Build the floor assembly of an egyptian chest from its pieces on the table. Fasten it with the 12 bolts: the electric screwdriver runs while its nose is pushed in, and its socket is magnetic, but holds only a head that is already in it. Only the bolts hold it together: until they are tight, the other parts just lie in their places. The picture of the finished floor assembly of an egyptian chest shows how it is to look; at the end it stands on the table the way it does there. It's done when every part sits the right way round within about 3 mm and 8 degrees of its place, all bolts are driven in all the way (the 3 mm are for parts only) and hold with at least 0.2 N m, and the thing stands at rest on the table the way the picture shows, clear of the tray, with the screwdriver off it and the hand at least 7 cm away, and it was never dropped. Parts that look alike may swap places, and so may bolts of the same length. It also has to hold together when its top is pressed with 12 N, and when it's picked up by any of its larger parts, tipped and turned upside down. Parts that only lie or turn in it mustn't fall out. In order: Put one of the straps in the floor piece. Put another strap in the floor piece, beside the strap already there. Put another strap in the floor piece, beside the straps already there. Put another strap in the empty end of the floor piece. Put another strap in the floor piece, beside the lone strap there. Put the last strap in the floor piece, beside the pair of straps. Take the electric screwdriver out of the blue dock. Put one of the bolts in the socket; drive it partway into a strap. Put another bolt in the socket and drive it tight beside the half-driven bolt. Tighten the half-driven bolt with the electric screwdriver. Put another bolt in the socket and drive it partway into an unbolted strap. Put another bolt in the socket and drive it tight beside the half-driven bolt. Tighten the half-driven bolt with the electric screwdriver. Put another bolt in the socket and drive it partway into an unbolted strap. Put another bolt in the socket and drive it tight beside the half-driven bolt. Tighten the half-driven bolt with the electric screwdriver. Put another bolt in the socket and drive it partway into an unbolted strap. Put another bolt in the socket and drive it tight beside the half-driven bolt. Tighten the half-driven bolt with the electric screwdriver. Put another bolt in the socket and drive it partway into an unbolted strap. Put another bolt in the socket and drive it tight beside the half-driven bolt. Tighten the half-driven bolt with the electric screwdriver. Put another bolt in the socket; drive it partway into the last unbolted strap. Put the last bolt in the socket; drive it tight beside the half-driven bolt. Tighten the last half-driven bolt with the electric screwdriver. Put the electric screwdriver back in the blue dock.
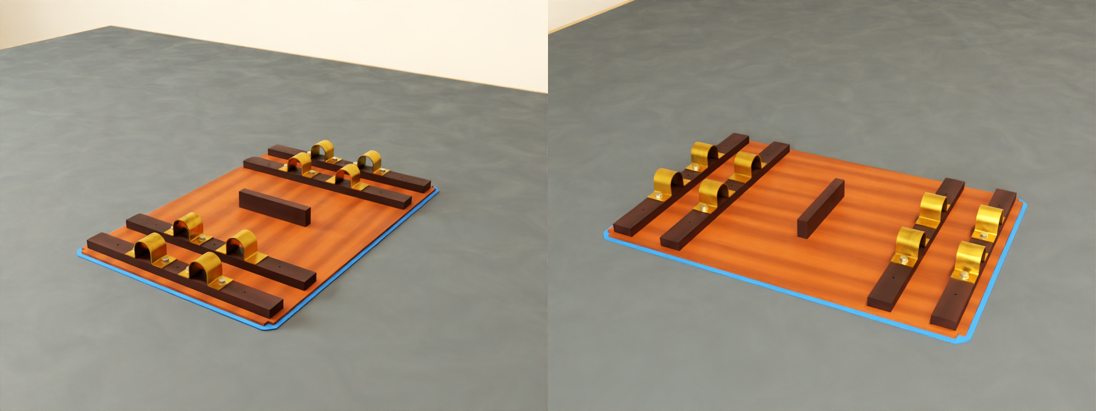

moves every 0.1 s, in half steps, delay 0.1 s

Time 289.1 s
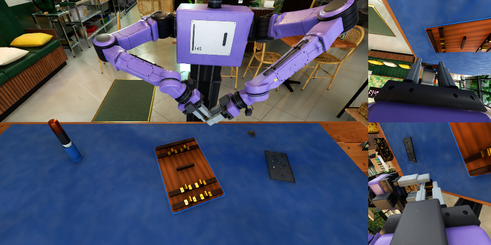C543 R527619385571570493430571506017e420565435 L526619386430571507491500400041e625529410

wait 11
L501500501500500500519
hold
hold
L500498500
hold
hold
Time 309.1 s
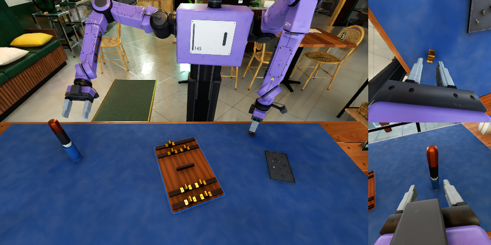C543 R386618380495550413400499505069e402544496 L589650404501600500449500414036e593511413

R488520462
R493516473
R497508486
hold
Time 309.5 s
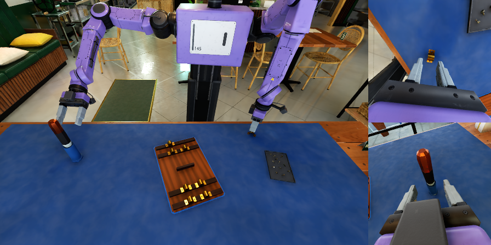C543 R384621373494550413400500507069e401548491 L589650404501600500449500414036e593511413

hold
hold
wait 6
L500502500
L503512497
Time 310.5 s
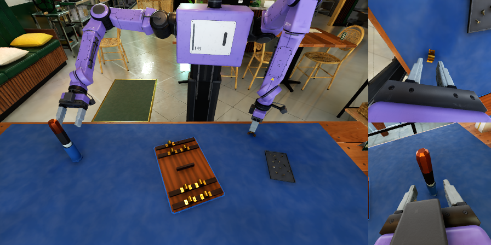C543 R384621373494550413400500507069e401548491 L589650404501600500449500414036e593511413

L506524494
L507532496
L506534497
L504532499
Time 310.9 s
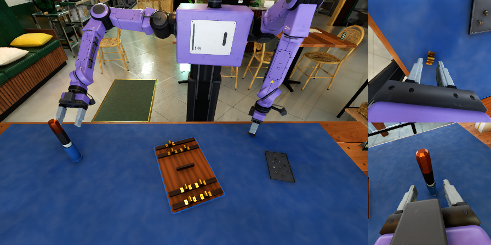C543 R384621373494549413400500507069e401548491 L590654404501600500449500414036e592515410

L501528499
L500520500
hold
hold
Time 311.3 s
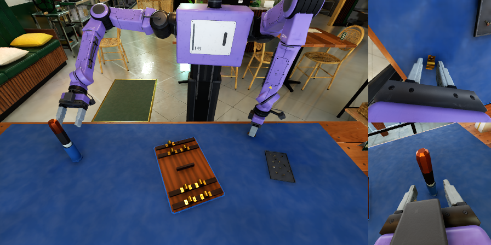C543 R384621373494550413400500507069e401548491 L590659403501600500449500414036e590519408

hold
L500500500500500500464
hold
hold
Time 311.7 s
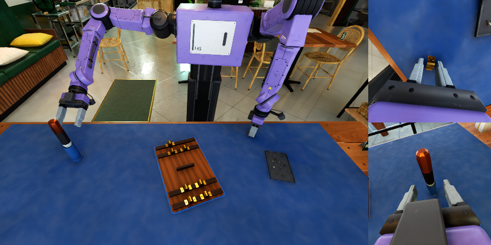C543 R384621373494550413400500507069e401548491 L590659403501600500449500414018e590519408

hold
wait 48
L501492501
L500484500
L500468500
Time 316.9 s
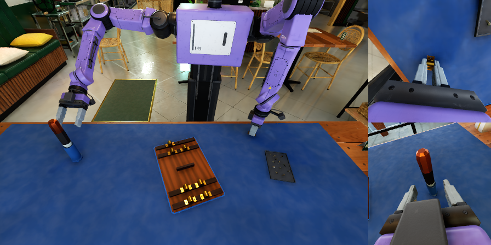C543 R384621373494550413400500507069e401548491 L590658403501600500449500414018e591518408

L500456500
L500444500
L501434499
L500430497
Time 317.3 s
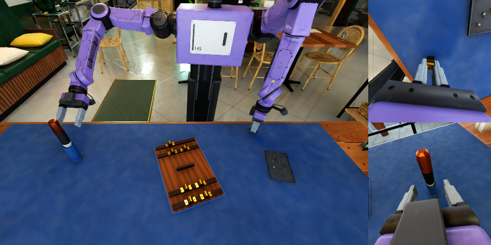C543 R384621373494550413400500507069e401548491 L590650403501600500449500414018e593513412

L499428499500500500500
L499438501
L500452503
L500472500
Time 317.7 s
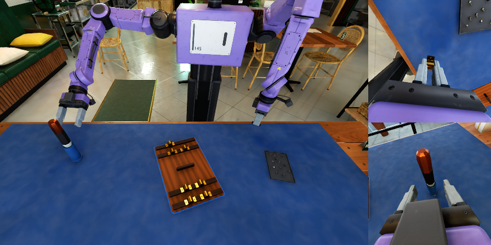C543 R384621373494549413400500507069e401548491 L590638403501600500449500414018e600501422

L500486500
hold
hold
hold
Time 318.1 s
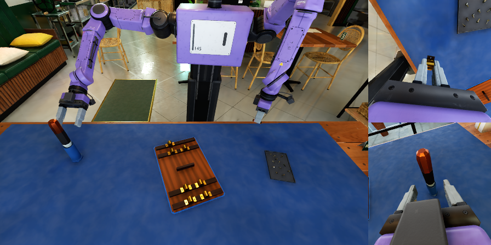C543 R384621373494550413400500507069e401548491 L590636403501600500449500414018e601500423

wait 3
L494504497
L482508493
L462516487e475516480
L441522483e468524473
L420528478500498500500e464532466
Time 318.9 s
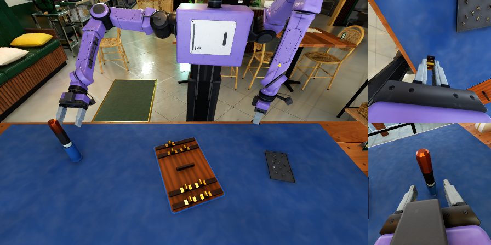C543 R384621373494550413400500507069e401548491 L586638402501600500449501414018e598502420

L401532477500494500500e462540464
L384532476499492501500e462548461
L367530479499488501500e468556459
L347526482499484501500e475566455
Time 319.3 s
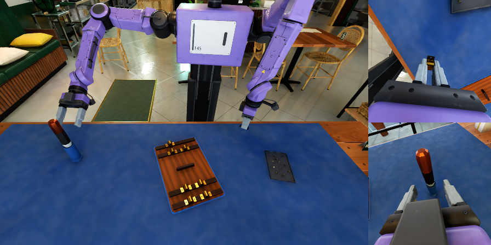C543 R384621373494550413400500507069e401548491 L569643397501600500451501413018e591510414

L328520484499476501500e479582450
L313510484499468501500e482600450
L308498484499458501500e479612453
L313484484499448501500e473618462
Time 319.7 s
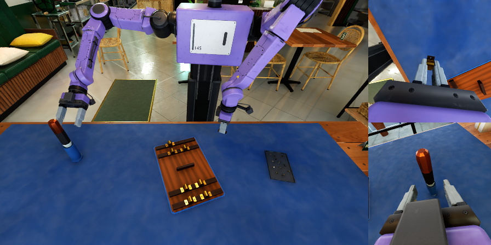C543 R384621373494550413400500507069e401548491 L540647394502600500464501407018e588526405

L326472483499440501500e466616471
L349464480499436501500e462608481
L379464476499436501500e465594490
L408468475499440501500e469578497
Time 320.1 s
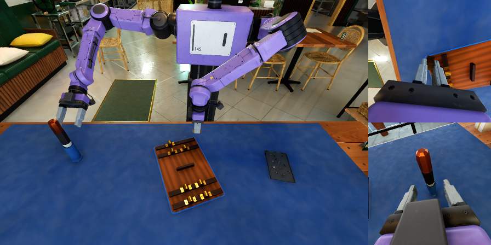C543 R384621373494550413400500507069e401548491 L513643391502600500493500400018e583540402

Re500496497 L434474475499446501500e476564501
L455480480499456501500e482548501
L473486484499470501500
L487494493499482501500e494518503
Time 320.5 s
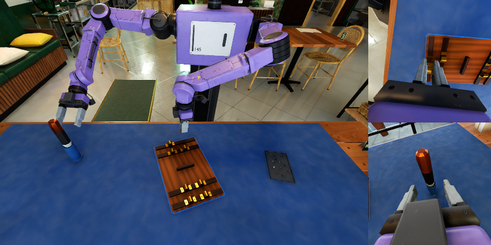C543 R384621373494550413400500507069e401548491 L499638386501600500528500404018e577553402

Re499496499
hold
hold
hold
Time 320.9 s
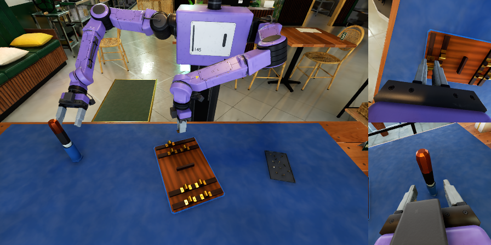C543 R384621373494550413400500507069e401548491 L498637385501600500533499406018e577554402

hold
L500500500
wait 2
L500508500
L499530501503502500500e494524503
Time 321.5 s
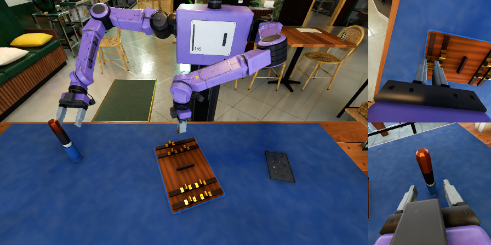C543 R384621373494550413400500507069e401548491 L498637385501600500533499406018e577554402

L500552503
L501560501
L501556499
L501552499e490534507
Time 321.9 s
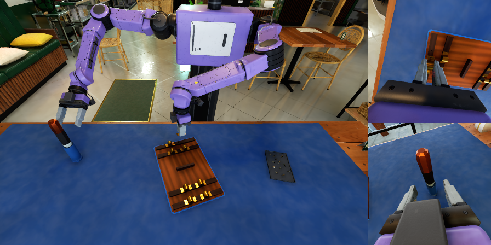C543 R384621373494550413400500507069e401549491 L498645386501600501532501405018e575559402

L500546500
L501530501
hold
hold
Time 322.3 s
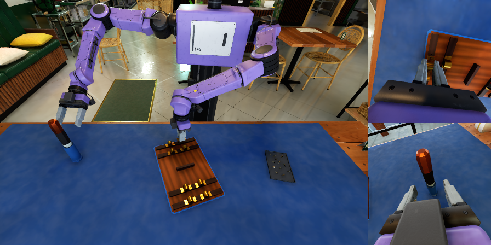C543 R384621373494550413400500507069e401548491 L498652386501600501532501405018e574563403

hold
L500500500
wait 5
L503504500
L503510500500498500500
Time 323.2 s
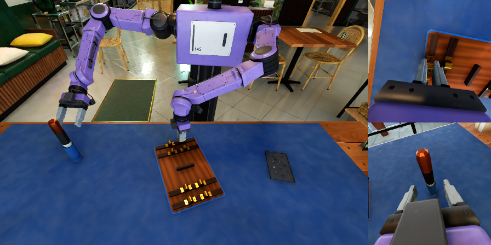C543 R384621373494550413400500507069e401548491 L498652386501600501532501405018e574563403

L503512500
L500512500
L500510500
L500508500
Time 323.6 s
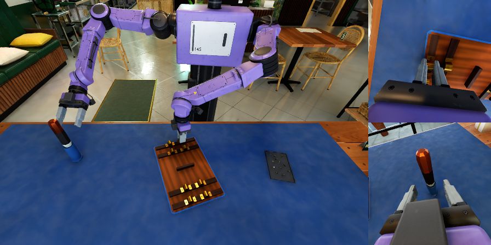C543 R384621373494550413400500507069e401548491 L498654386501600501533501406018e574564403

L501508499
L501506499
L501506499
L500506500
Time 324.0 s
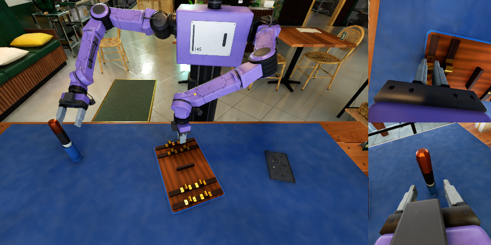C543 R384621373494550413400500507069e401548491 L499656385501600501533501406018e574565403

L500506500
L500500500
hold
hold
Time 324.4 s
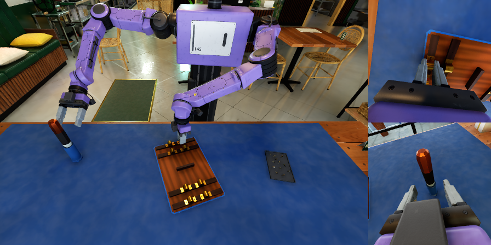C543 R384621373494549413400500507069e401548491 L499656385501600501533501406018e574565403

hold
hold
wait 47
L500500500500500500515
L500500500500500500512
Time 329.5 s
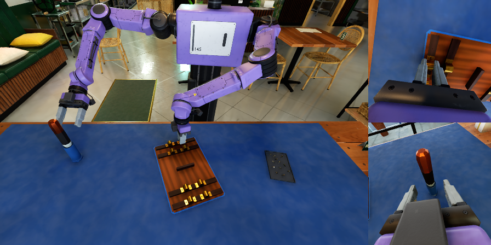C543 R384621373494550413400500507069e401548491 L498656385501600501533501406028e574565403

hold
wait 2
L501492501
L501480501
L501466499
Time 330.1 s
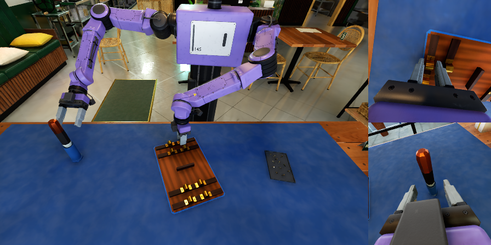C543 R384621373494550413400500507069e401548491 L498655385501600501533501406030e574564403

L503454497500500500480
L514452492
L530456488
L558468476e557476484
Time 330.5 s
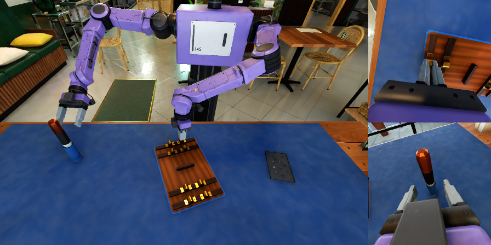C543 R384621373494550413400500507069e401548491 L500648385501600501533500406009e577559402

L585480467
L606488457e595486485
L618492454
L623494452e603490497
